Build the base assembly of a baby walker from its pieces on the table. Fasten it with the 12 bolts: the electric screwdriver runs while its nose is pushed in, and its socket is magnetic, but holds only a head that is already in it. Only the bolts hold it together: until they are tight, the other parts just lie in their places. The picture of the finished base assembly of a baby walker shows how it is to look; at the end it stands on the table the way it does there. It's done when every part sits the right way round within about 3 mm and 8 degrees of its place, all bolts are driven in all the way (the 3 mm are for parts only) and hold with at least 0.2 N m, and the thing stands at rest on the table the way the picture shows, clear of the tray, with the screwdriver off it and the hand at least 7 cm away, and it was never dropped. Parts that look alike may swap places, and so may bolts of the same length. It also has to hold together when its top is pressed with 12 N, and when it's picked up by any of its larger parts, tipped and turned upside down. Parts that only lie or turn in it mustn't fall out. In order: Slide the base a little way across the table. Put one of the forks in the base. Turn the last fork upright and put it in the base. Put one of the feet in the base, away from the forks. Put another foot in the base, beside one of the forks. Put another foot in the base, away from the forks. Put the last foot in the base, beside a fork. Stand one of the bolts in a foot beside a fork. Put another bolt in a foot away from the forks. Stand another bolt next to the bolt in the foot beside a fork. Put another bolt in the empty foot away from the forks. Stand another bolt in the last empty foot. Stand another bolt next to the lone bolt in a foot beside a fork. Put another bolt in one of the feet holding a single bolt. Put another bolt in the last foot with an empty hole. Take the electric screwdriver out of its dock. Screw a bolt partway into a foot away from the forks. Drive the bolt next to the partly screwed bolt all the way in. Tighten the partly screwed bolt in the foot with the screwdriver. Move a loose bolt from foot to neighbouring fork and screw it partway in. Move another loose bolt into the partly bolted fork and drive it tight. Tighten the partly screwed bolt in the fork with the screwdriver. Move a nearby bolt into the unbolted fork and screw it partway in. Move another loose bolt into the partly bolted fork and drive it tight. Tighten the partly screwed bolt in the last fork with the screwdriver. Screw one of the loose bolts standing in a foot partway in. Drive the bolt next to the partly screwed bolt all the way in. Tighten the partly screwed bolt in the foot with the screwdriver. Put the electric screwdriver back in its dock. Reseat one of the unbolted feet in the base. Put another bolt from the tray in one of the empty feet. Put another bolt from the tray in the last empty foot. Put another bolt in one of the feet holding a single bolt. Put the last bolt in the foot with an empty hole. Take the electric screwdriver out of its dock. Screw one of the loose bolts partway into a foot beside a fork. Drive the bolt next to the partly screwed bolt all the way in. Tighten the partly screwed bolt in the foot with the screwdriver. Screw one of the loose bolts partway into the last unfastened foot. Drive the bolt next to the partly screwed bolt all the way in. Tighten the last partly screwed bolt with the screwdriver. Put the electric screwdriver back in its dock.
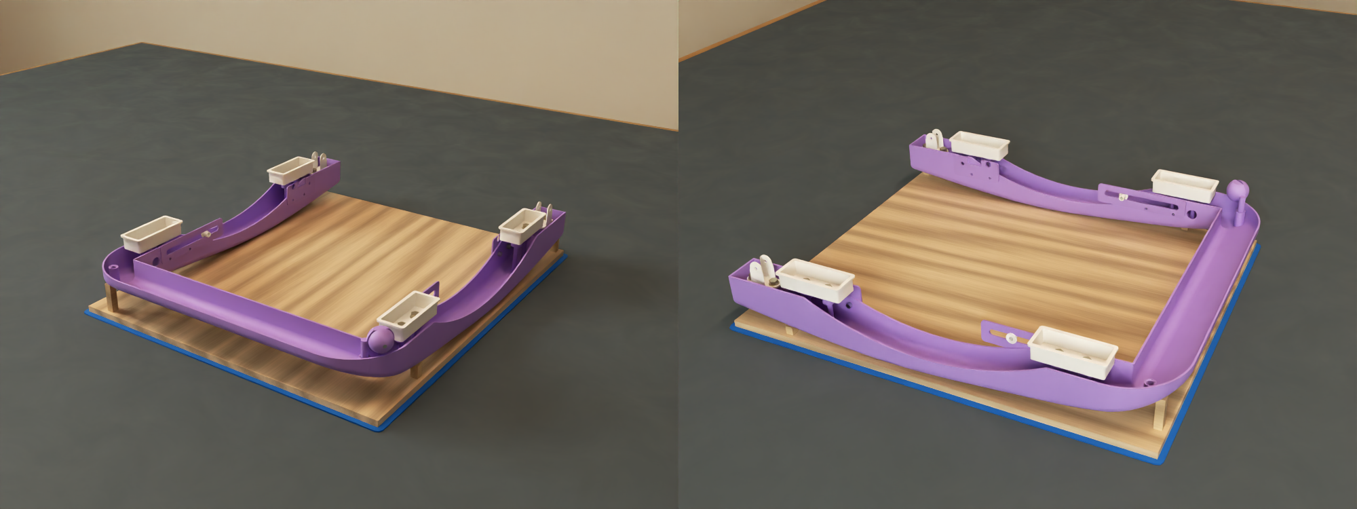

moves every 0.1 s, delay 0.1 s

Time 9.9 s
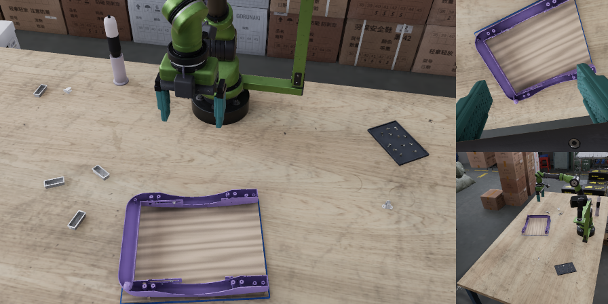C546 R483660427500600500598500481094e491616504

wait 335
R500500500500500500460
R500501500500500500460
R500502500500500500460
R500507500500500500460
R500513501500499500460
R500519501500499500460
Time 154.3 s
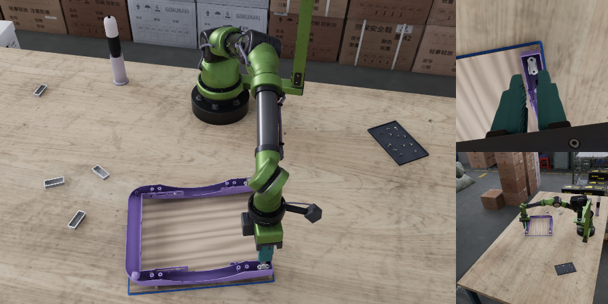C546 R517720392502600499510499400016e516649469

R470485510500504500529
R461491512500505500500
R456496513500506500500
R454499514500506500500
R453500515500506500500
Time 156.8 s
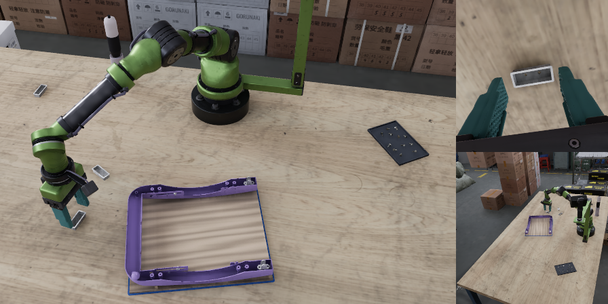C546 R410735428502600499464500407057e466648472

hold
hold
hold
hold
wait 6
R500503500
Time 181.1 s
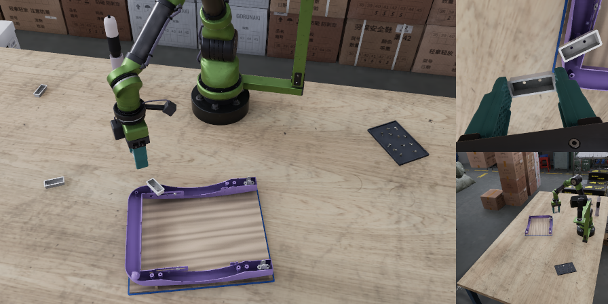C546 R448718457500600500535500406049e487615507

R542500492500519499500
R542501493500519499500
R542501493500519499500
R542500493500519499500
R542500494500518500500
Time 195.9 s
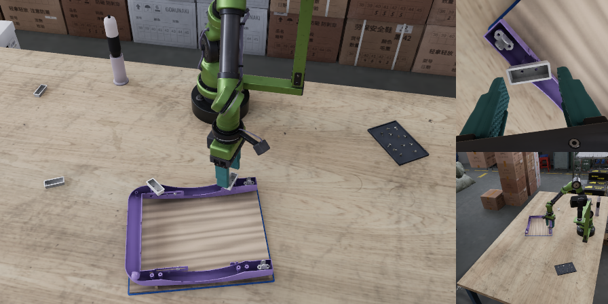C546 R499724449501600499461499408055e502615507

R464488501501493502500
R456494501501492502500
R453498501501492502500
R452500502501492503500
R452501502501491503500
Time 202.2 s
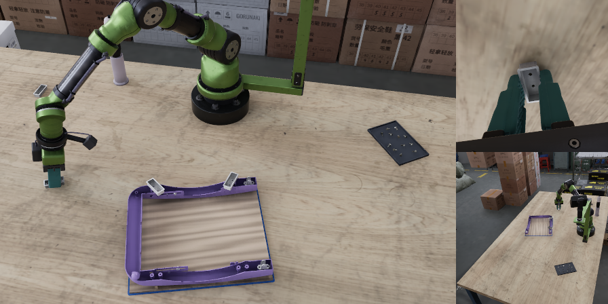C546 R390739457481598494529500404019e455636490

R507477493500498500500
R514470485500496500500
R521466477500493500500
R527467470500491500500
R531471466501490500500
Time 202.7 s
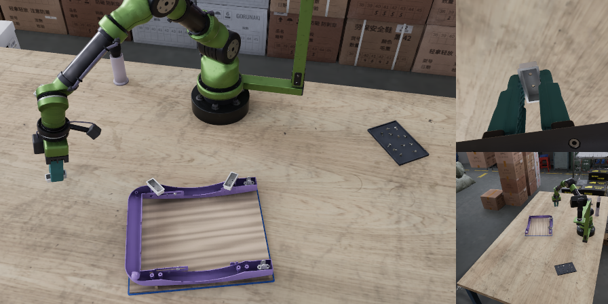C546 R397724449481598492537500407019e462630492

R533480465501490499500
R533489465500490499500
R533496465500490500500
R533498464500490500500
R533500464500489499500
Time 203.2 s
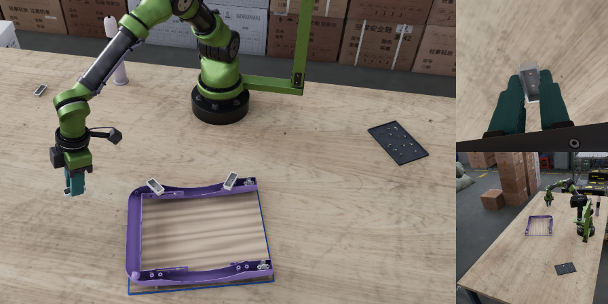C546 R415717430484598490554500416019e471628489

R533501464500489500500
R533501465500490500500
R534501465500490500500
R533500465500489500500
R533500464500489500500
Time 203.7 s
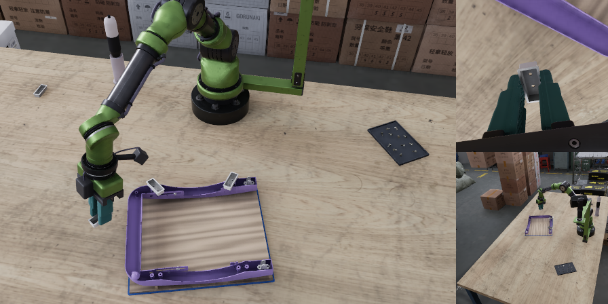C546 R433717410486598488570501428019e476632482

R533500464500490499500
R533500464500490500500
R533501464500490500500
R532504465500490500500
R527510471500491500500
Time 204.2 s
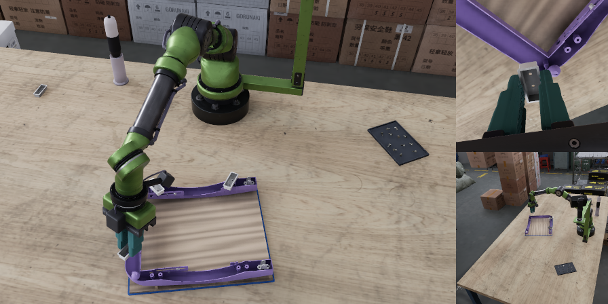C546 R451717391489598486582501443019e481642472

R521515476500493500500
R513516484500496500500
R508515492500497500500
R503510497
R501506499
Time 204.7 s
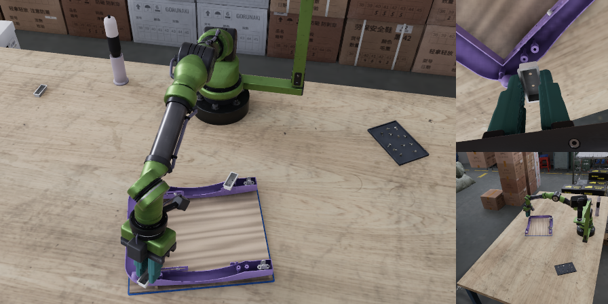C546 R460725382490599486588501452019e483653464

hold
hold
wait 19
R501501502
R502502505
R504504507499501500500
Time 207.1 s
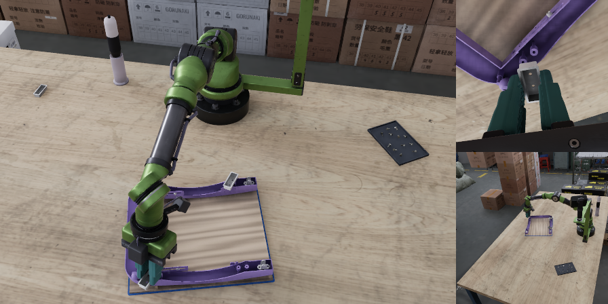C546 R460726382490598485587501452019e483654464

R505505509
R504505508
R503506506500500501500
R502505503
R501504501
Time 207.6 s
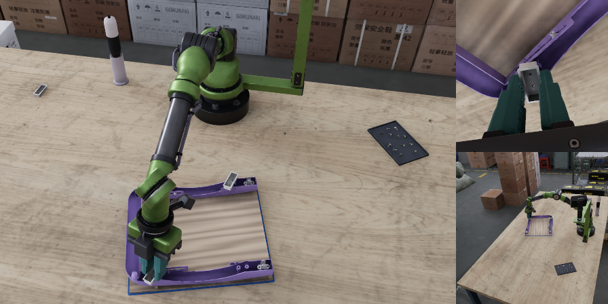C546 R462728386490598484587501451019e485648467

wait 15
R500502500
R500502500501500500500
hold
hold
hold
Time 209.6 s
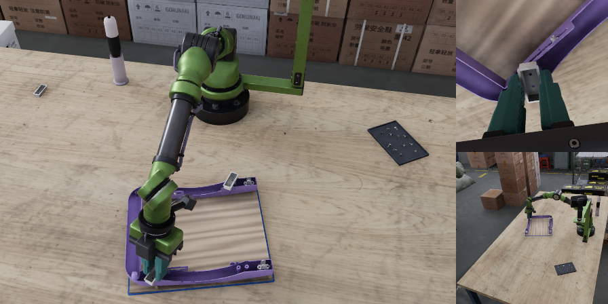C546 R462729386489598485587502451019e485649466

hold
hold
R500502500500500500515
R500502500500500500506
hold
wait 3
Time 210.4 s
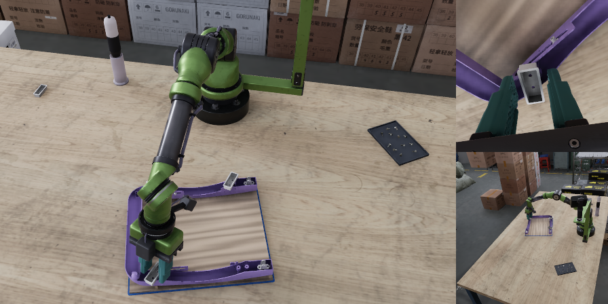C546 R462729386489598485587502451028e485649466

hold
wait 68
R500499500
R500497500
R500492500500500500503
R500486501
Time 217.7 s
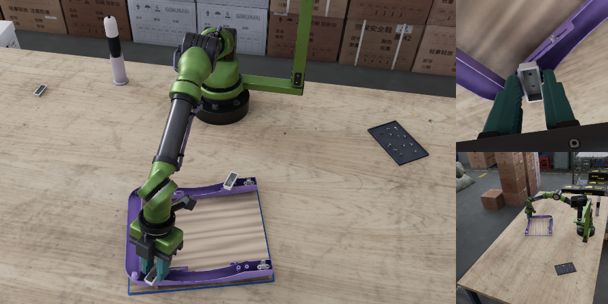C546 R462728386489598485587502451025e485649466

R500484501
R501487501500500499500
R501494502
R500502501
R500506500501500500500
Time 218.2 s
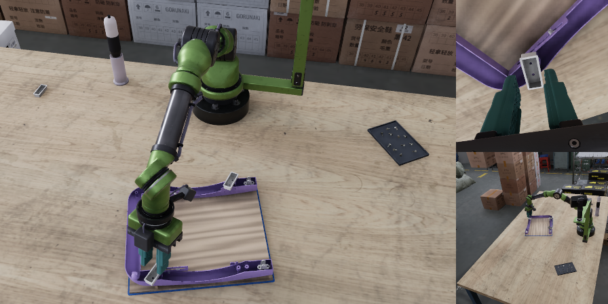C546 R462723386490598485587501451028e485646468

R500506500
R500504500
hold
hold
hold
R500500500
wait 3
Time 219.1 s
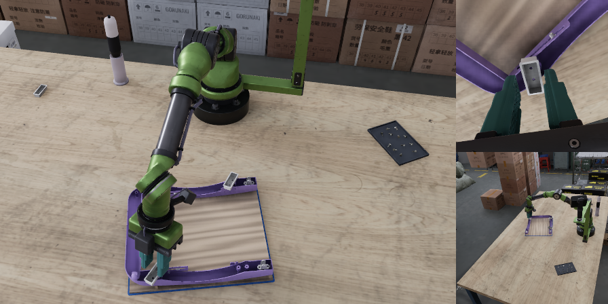C546 R462725386490599486587502451028e485647467

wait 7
R500501500
R500505500498500500500
R500509500497500500500
R500511500497500500500
R500510501
R500506501
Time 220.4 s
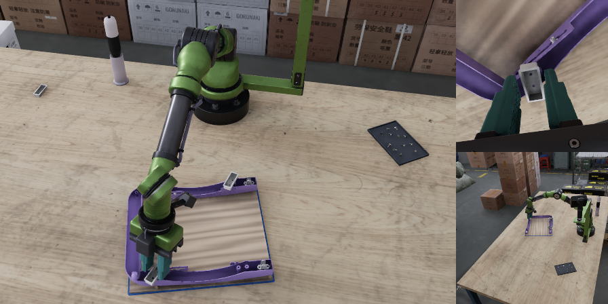C546 R462729386490598482587500451028e485646468

R501502500500500500471
hold
hold
hold
hold
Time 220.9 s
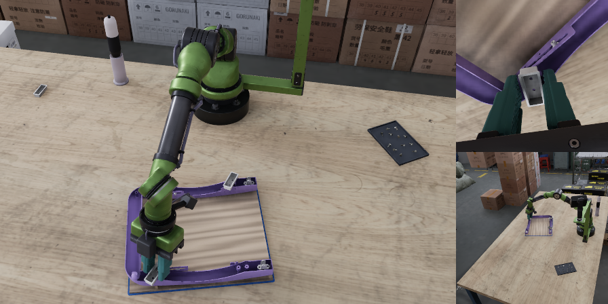C546 R462730387490598482587500451020e485647468

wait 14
R499499500
R499496500
R499492499
R499486496
R497486494501500500500
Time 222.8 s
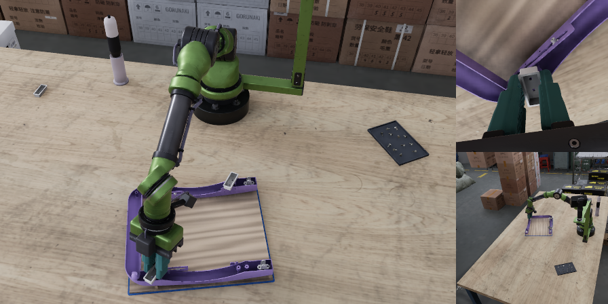C546 R462728386490598482587500451019e485646468

R496490492
R496498492
R497504494
R498507497500500501500
R499505499
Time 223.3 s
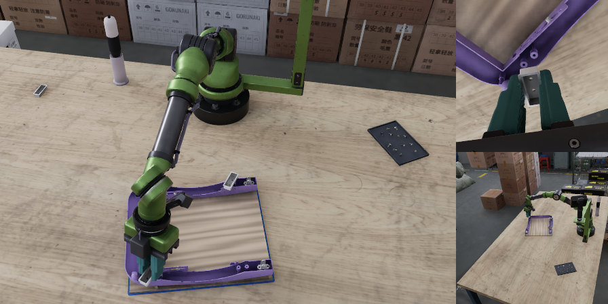C546 R461725383490598483587500451019e484650466

R500503500
R500502500
hold
hold
hold
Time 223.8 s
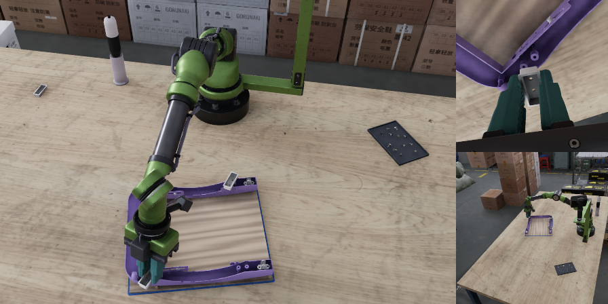C546 R460726383490598483587501451019e484651466

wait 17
R501501502
R503502505
R505503508
R506504509
R505505508
R503505505
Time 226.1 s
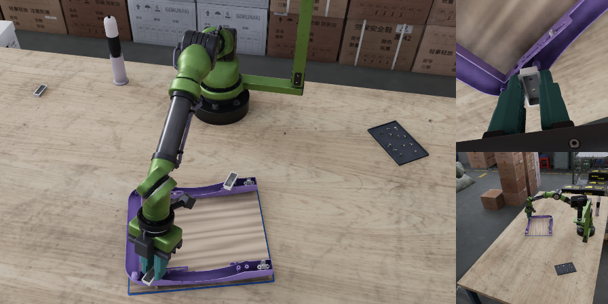C546 R462728385489598483587501451019e485647467

R501504502
R500503501501500501500
hold
hold
R500500500
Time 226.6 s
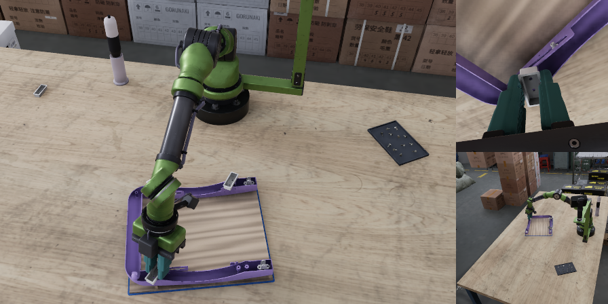C546 R463729387489598484587502451019e486647467

hold
hold
R500500500500500500514
R500500500500500500506
hold
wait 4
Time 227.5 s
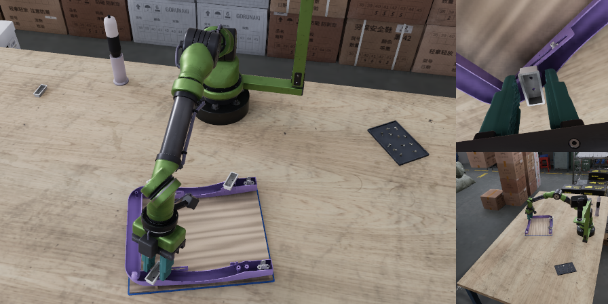C546 R463729387489598484587502451025e486647467

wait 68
R500498500
R500494501500501500532
R497487505
R494480510500502500500
R487478519500504500500
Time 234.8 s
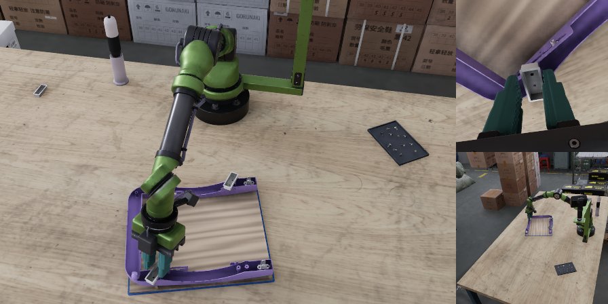C546 R462727388488598484587502450029e486645469

R482482528500507499500
R477490535500509499500
R474497539500509500500
R472500542500509500500
R473500542501510500500
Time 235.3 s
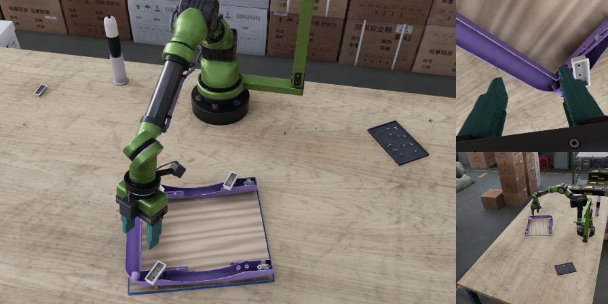C546 R452719403487598485580501439057e484632479

R472500542501510500500
R473500542500510499500
R473500542500510499500
R473499541501510500500
R473499542501510500500
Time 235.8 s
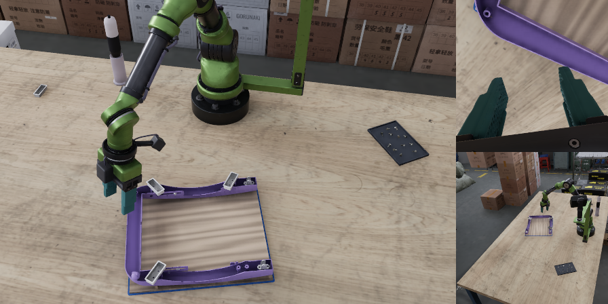C546 R437719427485598487567500426057e481623491

R472499542500510500500
R472500543500509500500
R472500543501509500500
R471500542501510500500
R472500541500510499500
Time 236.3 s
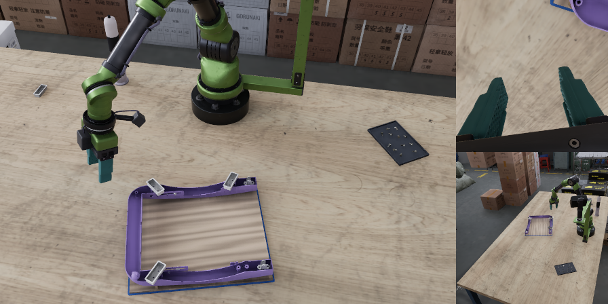C546 R422719450483598491552501415057e478619501

R473500541500510499500
R473500541500510500500
R473500542500510500500
R472500542501510500500
R471500543501510500500
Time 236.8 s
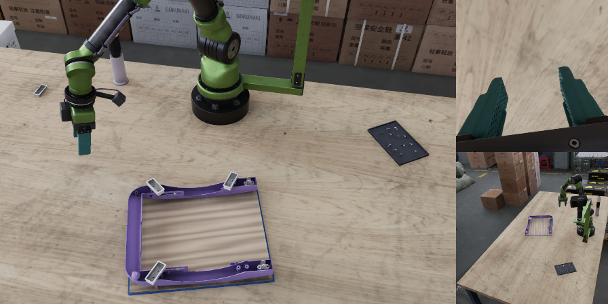C546 R408719472483598493535500406057e473617507

R472500542500509500500
R472500542500509500500
R473500542500510500500
R473500541500510500500
R472499541500510500500
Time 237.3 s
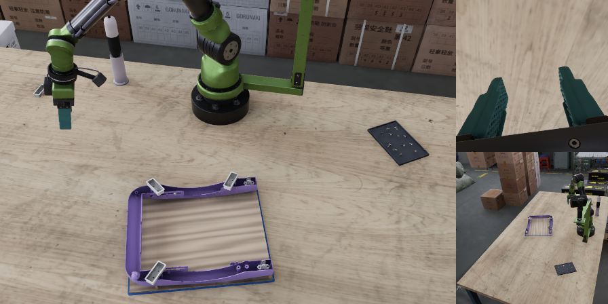C546 R392719496483598497518500402057e465619511

R472500542500510500500
R473500542500510500500
R473500541500510500500
R472500542500510500500
R473503542500510500500e475516502
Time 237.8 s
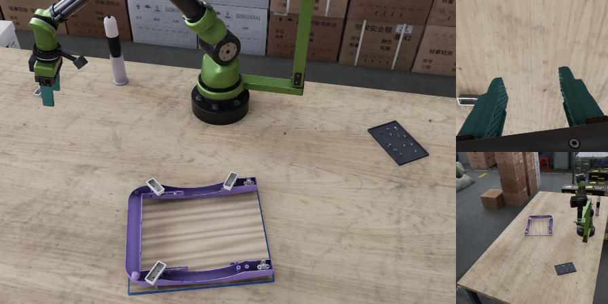C546 R377719518483598500499500400057e455623515

R474507542500509500500e473521495
R474513540500509500500e470527494
R474518540500509500500e468532496
R477523534500508500500e470534497
R482526527500507501500e474533498
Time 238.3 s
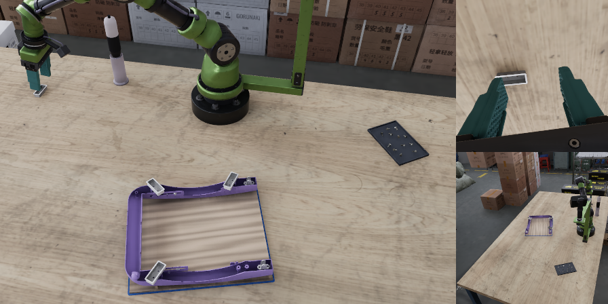C546 R363724541484599502481499402057e439636514

R488524518500505501500e481527497
R493519510e488520495
R497513503
R499507500e497507494
hold
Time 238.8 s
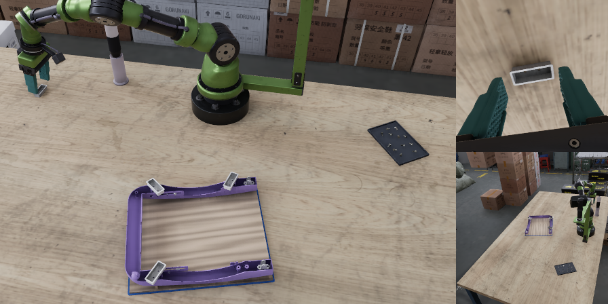C546 R357735550484599503474499403057e430649513

R500500500
hold
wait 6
R500501500
R500505500501500500500
R500508499501500501500
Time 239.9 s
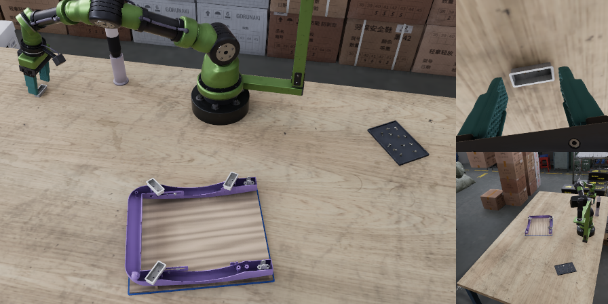C546 R357736550483599504474499403057e429650512

R500509499
R501508500
R501505500
R500501500500500500460
R499500500500500500460
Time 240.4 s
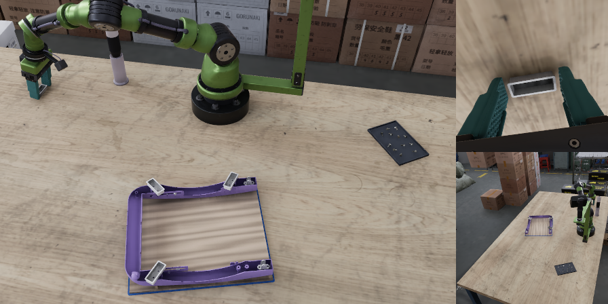C546 R357740550483598504474500403057e429651511

R500500500500500500460
hold
R500500500500500500490
R500500500500500500490
R500500500500500500490
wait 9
Re502489514
hold
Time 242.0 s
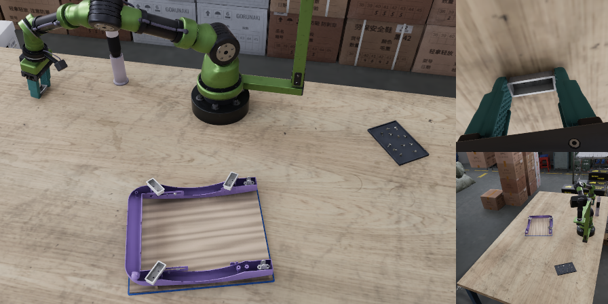C546 R357740550483598504474500403049e429652511

hold
R500500500
hold
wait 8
R500498500
R501495499e501500496
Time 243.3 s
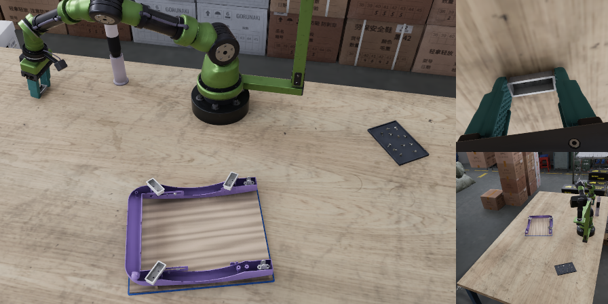C546 R357740550483598504474500403049e429649515

R503487496
R505480492500499500500e510490490
R510472484500498500500
R516468476500497499500
R520466469500496499500
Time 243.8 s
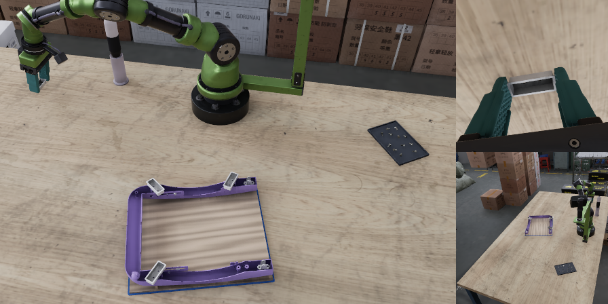C546 R361729544482598504476500403049e434644511

R524468464500495499500
R526475461500494500500
R527483461500494500500
R527491462500495499500
R528496462500495499500
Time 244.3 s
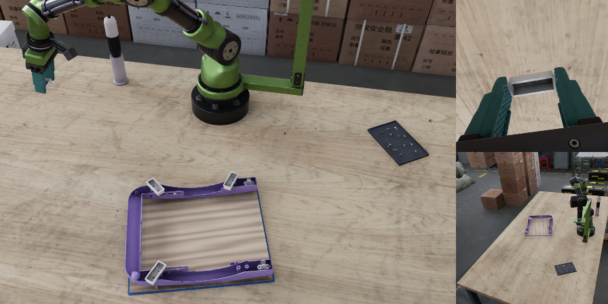C546 R374716524482598502486500401049e451630503

R528499462500494499500
R528500462500494499500
R529501462500495499500
R529501462500495500500
R529500463500495500500
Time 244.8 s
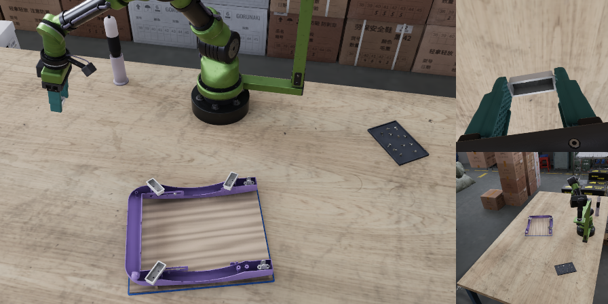C546 R389716504483598501496500400049e467624498

R529500463500495499500
R529500463500494499500
R529500464500494500500
R530500464500495500500
R530501465500495499500
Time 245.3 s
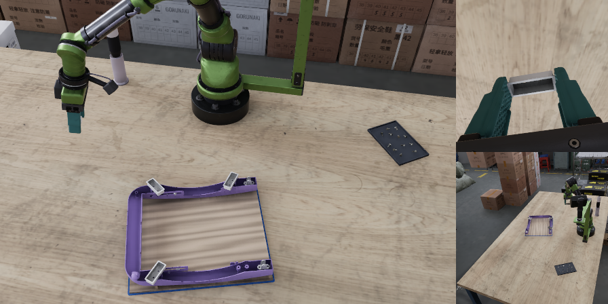C546 R405715484482598499506500400049e480620496

R530501465499494499500
R531501465499494499500
R532500465500495500500
R532500465500495500500
R533499466500494500500
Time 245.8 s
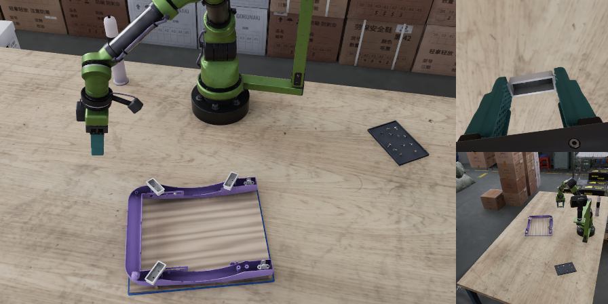C546 R422716464483599497516500401049e491620495

R533499467500494499500
R533499467500495499500
R532500467500495500500
R533500468500494500500
R534500468500494500500e517507493
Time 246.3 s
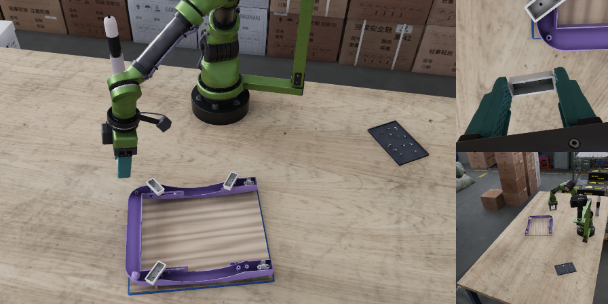C546 R440716446484599496527501404049e500621493

R534500468499495500500
R534500468500495499500
R534500468500494499500
R534500469500494500500
R536500470500495500500
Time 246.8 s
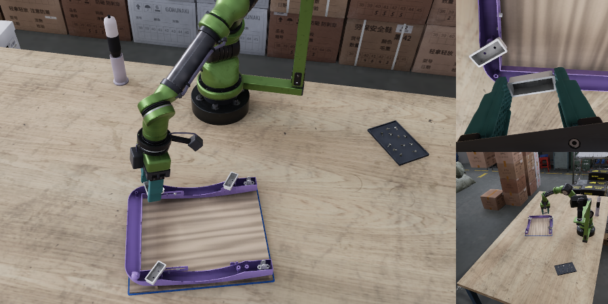C546 R458715428485599495537501407049e508625489

R536500470499495500500
R536500469499494499500
R535500469500494499500
R535500469500495500500e513517487
R537501470500495500500
